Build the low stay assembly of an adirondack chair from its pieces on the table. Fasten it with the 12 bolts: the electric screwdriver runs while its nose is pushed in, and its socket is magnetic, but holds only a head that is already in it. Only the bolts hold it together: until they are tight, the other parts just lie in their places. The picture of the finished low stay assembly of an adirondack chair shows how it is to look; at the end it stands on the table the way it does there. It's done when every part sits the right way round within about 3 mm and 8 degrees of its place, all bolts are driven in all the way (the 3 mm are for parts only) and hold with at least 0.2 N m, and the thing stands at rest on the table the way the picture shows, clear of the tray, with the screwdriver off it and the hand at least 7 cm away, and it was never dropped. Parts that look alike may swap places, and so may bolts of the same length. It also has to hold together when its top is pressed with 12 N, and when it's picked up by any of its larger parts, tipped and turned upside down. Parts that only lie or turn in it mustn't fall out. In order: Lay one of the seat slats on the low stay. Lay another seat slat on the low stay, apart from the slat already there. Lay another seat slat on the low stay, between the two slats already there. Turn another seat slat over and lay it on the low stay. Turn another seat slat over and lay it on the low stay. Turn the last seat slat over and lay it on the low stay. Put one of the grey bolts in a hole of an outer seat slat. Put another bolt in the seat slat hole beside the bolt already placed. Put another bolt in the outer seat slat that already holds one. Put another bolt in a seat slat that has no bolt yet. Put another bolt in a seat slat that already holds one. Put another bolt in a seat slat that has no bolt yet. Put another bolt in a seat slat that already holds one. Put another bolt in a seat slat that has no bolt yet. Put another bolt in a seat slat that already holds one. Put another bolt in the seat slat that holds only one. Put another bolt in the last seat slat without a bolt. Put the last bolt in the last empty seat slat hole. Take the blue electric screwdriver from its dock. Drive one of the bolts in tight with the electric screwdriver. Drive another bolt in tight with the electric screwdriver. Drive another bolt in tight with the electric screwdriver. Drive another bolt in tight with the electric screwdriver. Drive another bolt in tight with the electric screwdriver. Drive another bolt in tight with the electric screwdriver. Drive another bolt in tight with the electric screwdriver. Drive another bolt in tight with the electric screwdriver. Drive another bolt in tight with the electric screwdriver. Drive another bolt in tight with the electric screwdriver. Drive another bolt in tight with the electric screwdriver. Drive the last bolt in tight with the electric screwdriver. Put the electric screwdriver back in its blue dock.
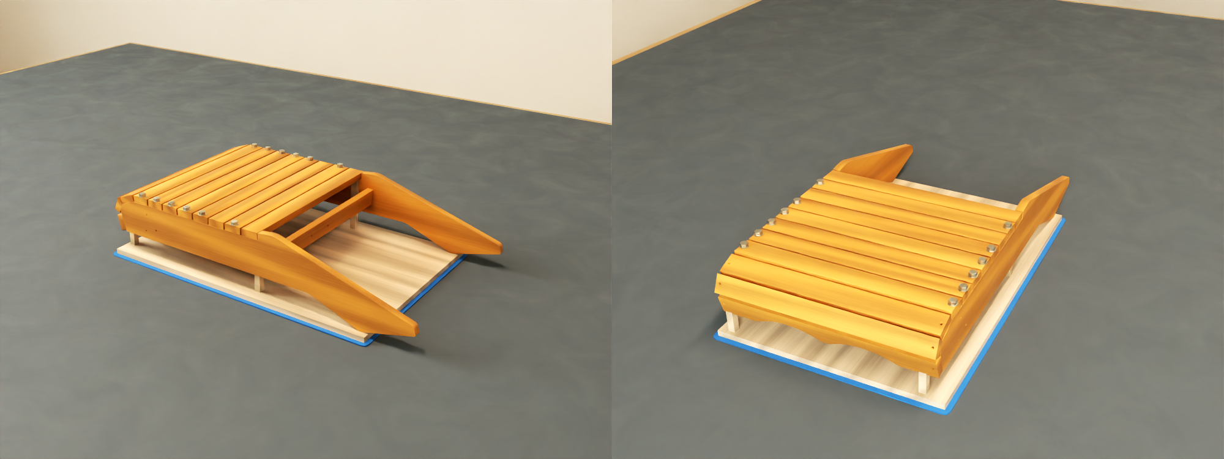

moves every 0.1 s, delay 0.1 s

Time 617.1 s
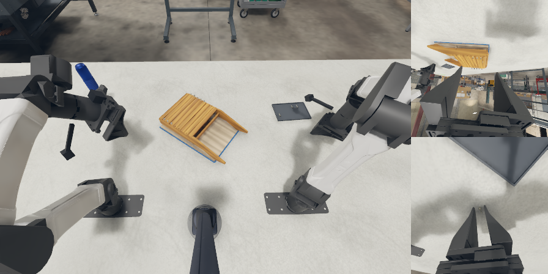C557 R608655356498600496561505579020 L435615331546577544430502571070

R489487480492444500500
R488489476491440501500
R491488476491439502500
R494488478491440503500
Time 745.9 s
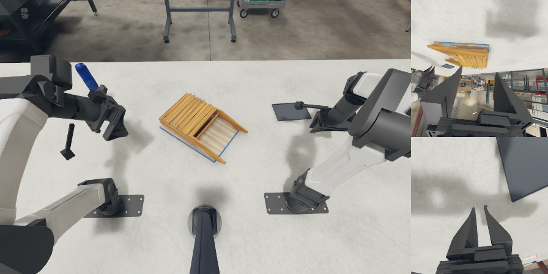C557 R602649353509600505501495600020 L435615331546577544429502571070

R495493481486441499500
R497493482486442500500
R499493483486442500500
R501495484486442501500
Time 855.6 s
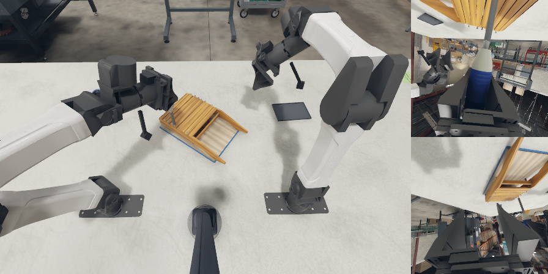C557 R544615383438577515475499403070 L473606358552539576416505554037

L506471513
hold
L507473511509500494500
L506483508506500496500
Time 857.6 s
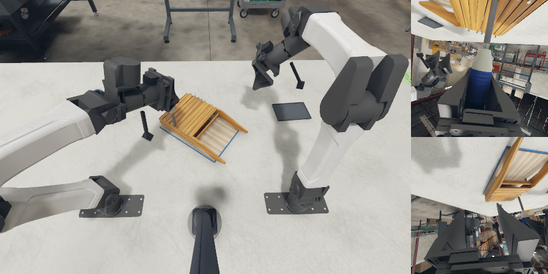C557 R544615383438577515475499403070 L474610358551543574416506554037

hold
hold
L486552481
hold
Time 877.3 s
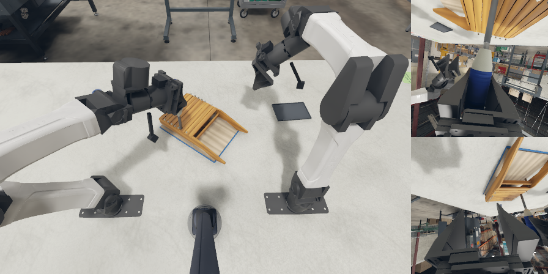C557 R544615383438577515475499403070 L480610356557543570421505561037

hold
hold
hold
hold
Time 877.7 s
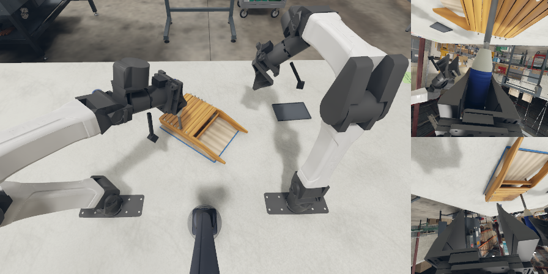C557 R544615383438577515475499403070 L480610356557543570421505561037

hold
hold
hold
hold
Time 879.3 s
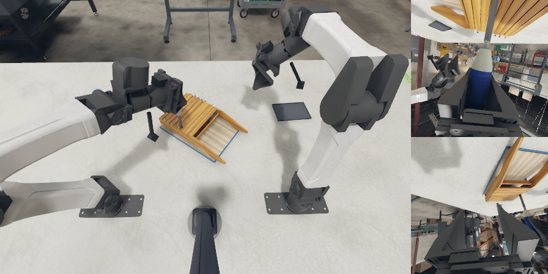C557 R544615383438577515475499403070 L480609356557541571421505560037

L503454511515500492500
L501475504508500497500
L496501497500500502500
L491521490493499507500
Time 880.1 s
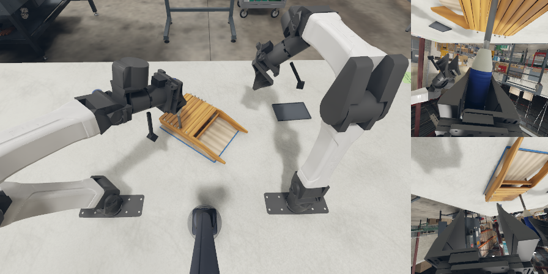C557 R544615383438577515475499403070 L480609356557542571421504561037

L479556475
hold
hold
hold
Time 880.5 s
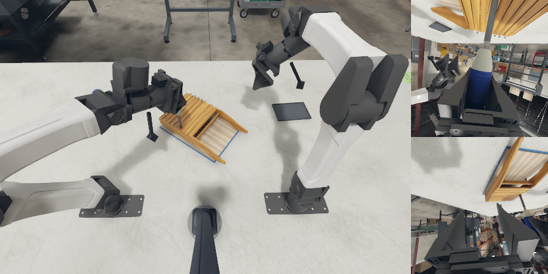C557 R544615383438577515475499403070 L480610356557543571421504561037

hold
hold
hold
hold
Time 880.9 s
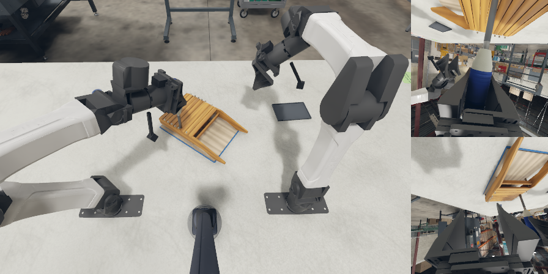C557 R544615383438577515475499403070 L480610356557543571421504561037

L484540481485499512500
L494511492496500504500
L501487500504500498500
L504471504509500494500
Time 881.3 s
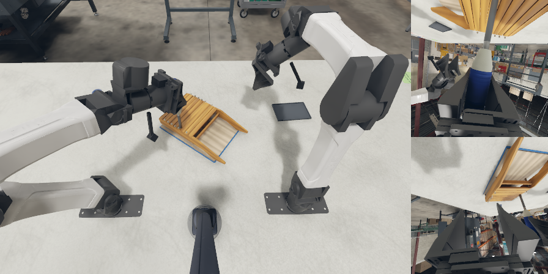C557 R544615383438577515475499403070 L480609356557542571421504561037

L505463506512500492500
L505463506
L505454507515500490500
L506435510521500486500
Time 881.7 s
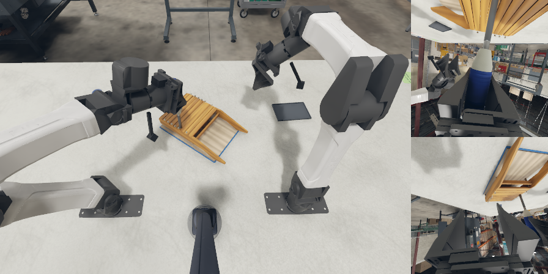C557 R544615383438577515475499403070 L480609356557541571421505561037

L506422511525500483500
L506421510
L504431507522500486500
L500451501515500491500
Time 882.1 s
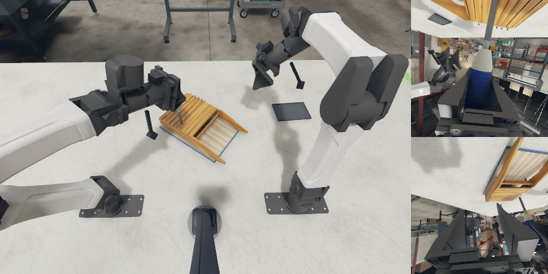C557 R544615383438577515475499403070 L480602356559533574421505561037

L499465499510500495500
L500471501
hold
L502473504
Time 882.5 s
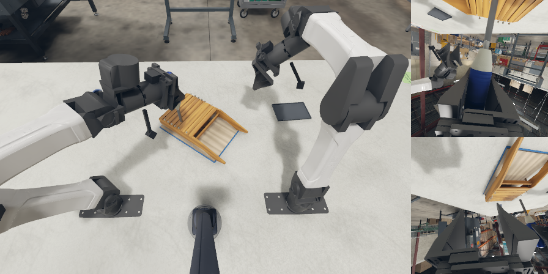C557 R544615383438577515475499403070 L479602355559533573421505561037

L503470505
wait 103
L498476505508498495500
L491486503503494496500
L488489503502493496500
L491487503503494495500
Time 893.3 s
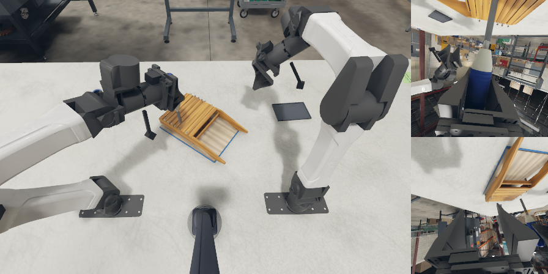C557 R544615383438577515475499403070 L478603355558535574421505561037

L496479504506496494500
L503470506509499492500
L506464507511501492500
hold
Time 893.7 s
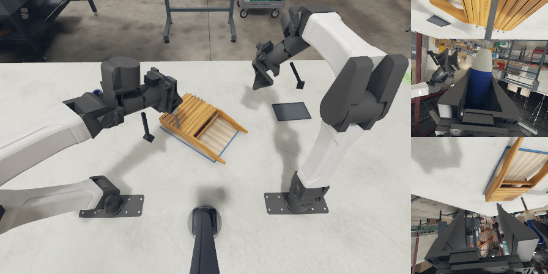C557 R544615383438577515475499403070 L477605354556538573419505559037

hold
L506464508
hold
hold
hold
hold
L507467509510500491500
L509473510507499491500
L508472510
L507469510509500492500
L506466509510500492500
hold
L506464509
L506464509511500492500
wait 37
L506466509
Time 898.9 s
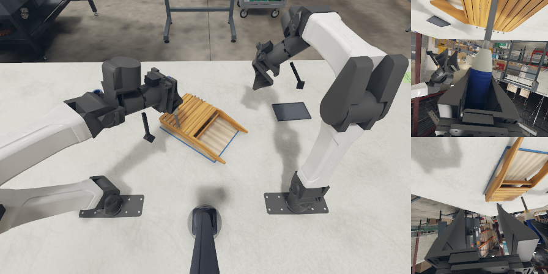C557 R544615383438577515475499403070 L477605354556538573419506559037

L507470510510500493500
L508473511509500494500
L508474512
L508475512508500494500
L508475512
L507473512
L507472512509500493500
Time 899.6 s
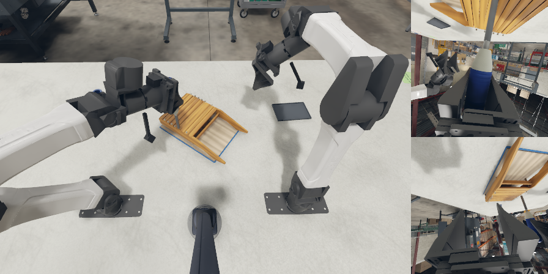C557 R544615383438577515475499403070 L478607355556540573419506559037

L506477511508500494500
L503487508505500497500
L500499504501500500500
L496513500497500504500
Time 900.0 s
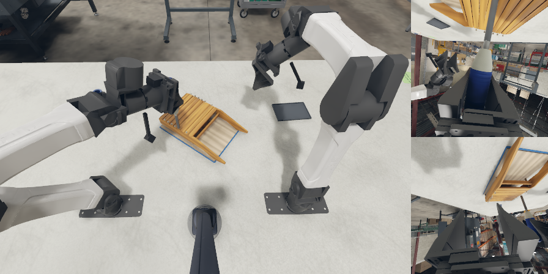C557 R544615383438577515475499403070 L477607355556540573419506559037

L492527496492500508500
L488540491488500512500
L486549487485500514500
L484553485483500515500
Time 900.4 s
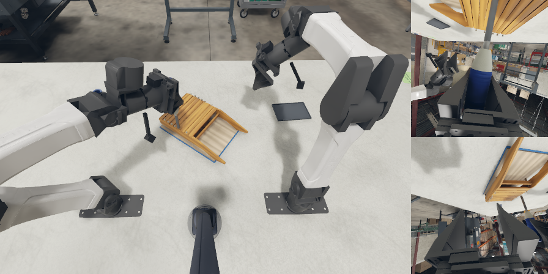C557 R544615383438577515475499403070 L477608355555541573419505559037

L484553483482500515500
L484553483
hold
L484551482
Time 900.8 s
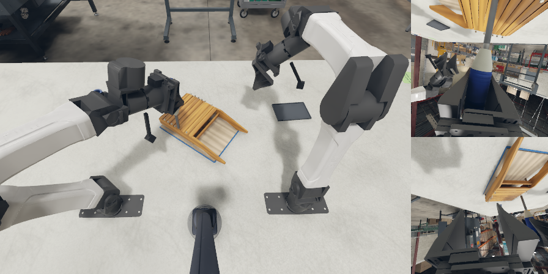C557 R544615383438577515475499403070 L477609355555542572419505559037

L484550481483501514500
hold
hold
hold
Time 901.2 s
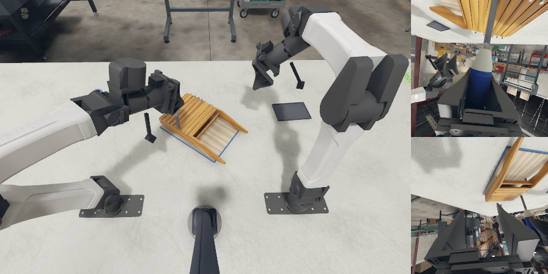C557 R544615383438577515475499403070 L478609355555543572419505559037

hold
L484549481
hold
hold
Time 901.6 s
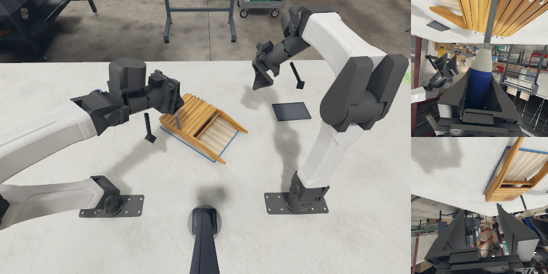C557 R544615383438577515475499403070 L478609355555543572419505559037

hold
hold
hold
hold
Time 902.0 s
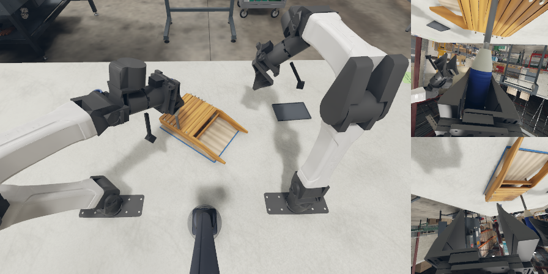C557 R544615383438577515475499403070 L478609355555543572419505559037

hold
L484551479482501514500
L483554478481501515500
L482555477
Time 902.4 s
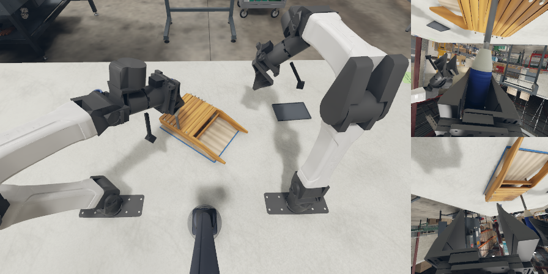C557 R544615383438577515475499403070 L478609355555543572419505559037

hold
hold
hold
hold
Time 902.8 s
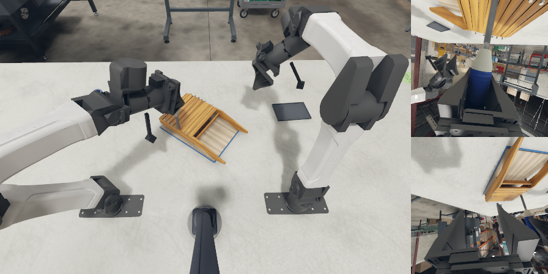C557 R544615383438577515475499403070 L478610355555543571419505559037

hold
hold
hold
hold
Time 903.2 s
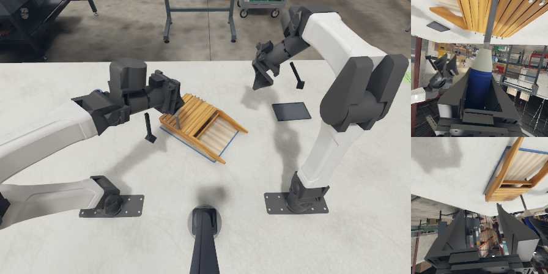C557 R544615383438577515475499403070 L478610355555543571419505559037

hold
hold
hold
L482554477
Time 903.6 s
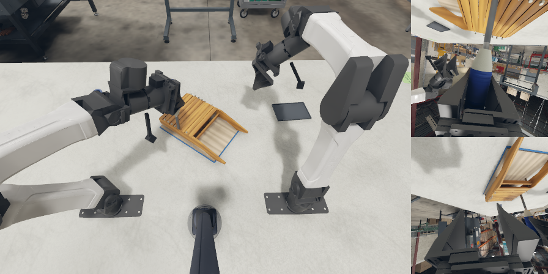C557 R544615383438577515475499403070 L478610355555544571419505559037

L482555477481500515500
L482556477
hold
hold
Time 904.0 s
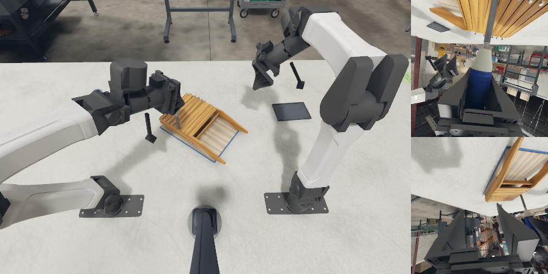C557 R544615383438577515475499403070 L478610355555544571419505559037

L481555478481500515500
hold
L482555477
hold
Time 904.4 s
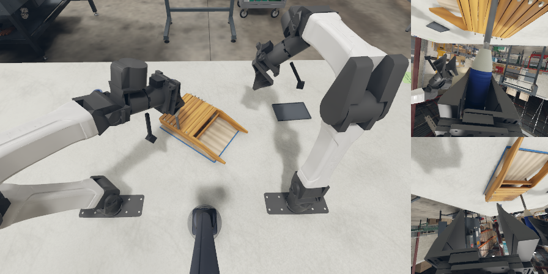C557 R544615383438577515475499403070 L478610355554544572419505558037

hold
L482555477
hold
hold
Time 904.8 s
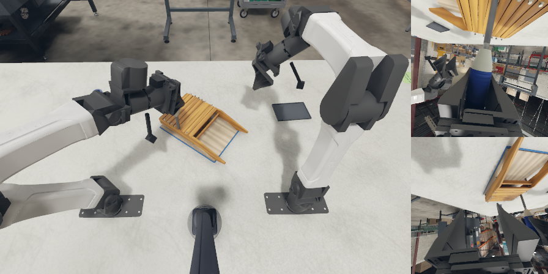C557 R544615383438577515475499403070 L478610355554544571419505558037

L482555478
hold
L482556477481501516500
hold
L481555477
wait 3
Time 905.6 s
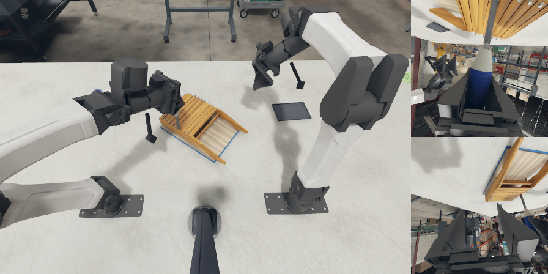C557 R544615383438577515475499403070 L478610356554544571419505558037

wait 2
L482554478481501515500
L489532486488501509500
L498502496498500501500
L503482502505500496500
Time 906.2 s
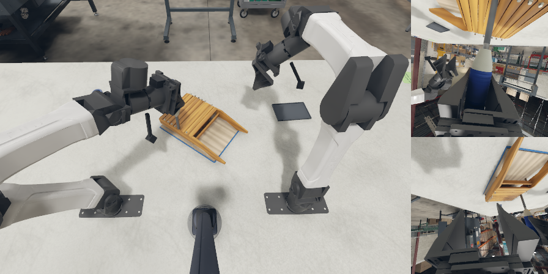C557 R544615383438577515475499403070 L478610356554544571419505558037

L506467506510500492500
L507465508511500491500
L507466509
L508452511515500489500
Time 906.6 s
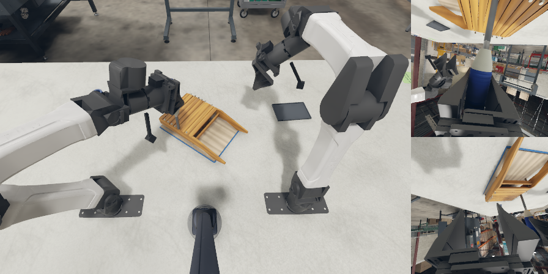C557 R544615383438577515475499403070 L478609355555542572419506558037

L509431513521500485500
L508421513523500483500
L508418512524500482500
L505425508522500484500
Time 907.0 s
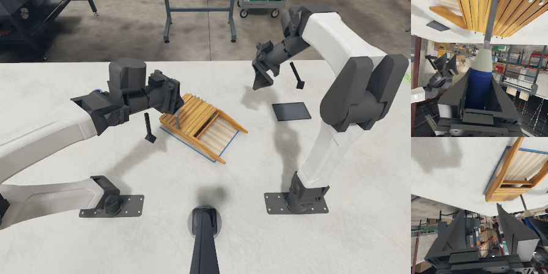C557 R544615383438577515475499403070 L478608355555542572419507558037

L503437504518500487500
L502447503516500490500
L503459504512500492500
L504466506511500494500
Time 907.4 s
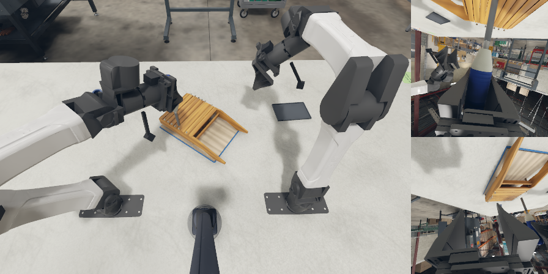C557 R544615383438577515475499403070 L477603355557536574419506559037

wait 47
L514466503511504493500
L526464499513509492500
L533465495513511492500
L535467494512512493500
L530470496510510493500
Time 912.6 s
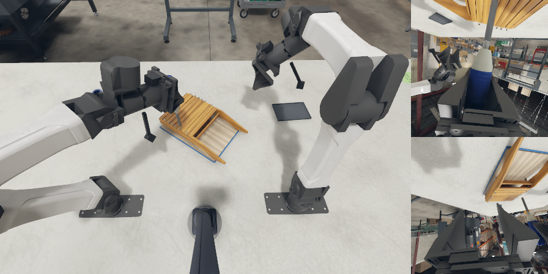C557 R544615383438577515475499403070 L481603352560536571422506563037

L523472499509506493500
L519467502510505492500
L518462503512505491500
L514462506512503491500
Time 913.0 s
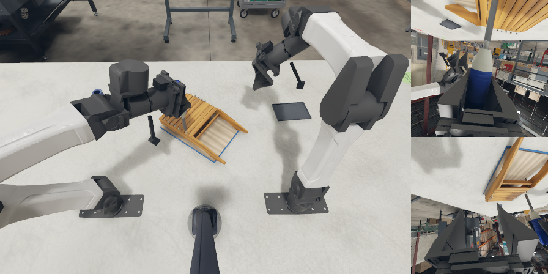C557 R544615383438577515475499403070 L485605350564537567426506567037

L508463508511501491500
L506463508510500491500
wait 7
L506466506508500491500
L504471504505499492500
L505471505
L507466507508500491500
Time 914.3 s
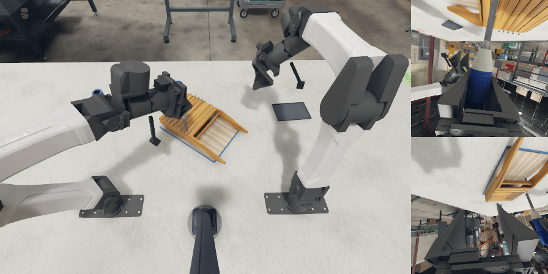C557 R544615383438577515475499403070 L485605349564538567426506567037

L508463509510500490500
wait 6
L509461509
L510457510512500488500
L511452512513500486500
L510454511512500487500
L509459510512500489500
L508461509511500490500
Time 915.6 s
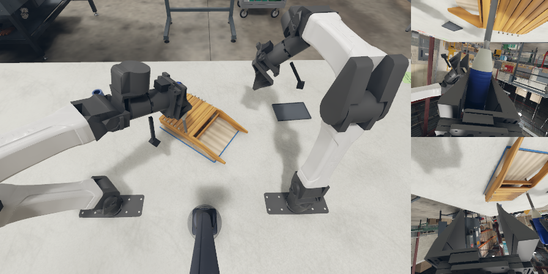C557 R544615383438577515475499403070 L485605349564538567426507567037

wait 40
L508464509510500491500
L509468511509500492500
L510470512
L510471512508500493500
L510471512
L509470512
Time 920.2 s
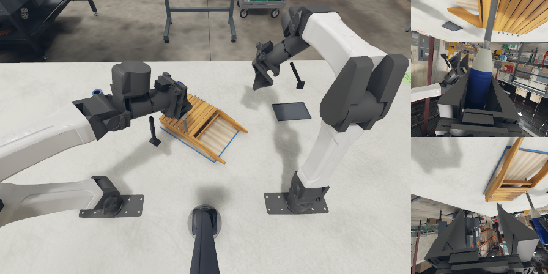C557 R544615383438577515475499403070 L485606349563539566426506567037

hold
L509468511509500492500
L507473509508500493500
L504485505504500496500
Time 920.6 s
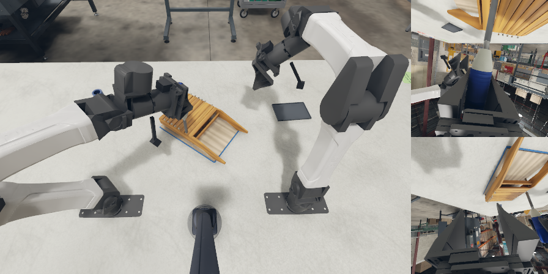C557 R544615383438577515475499403070 L485607350563540566426506567037

L500498501501500500500
L495513496496500505500
L490528491492500510500
L485542486487500514500
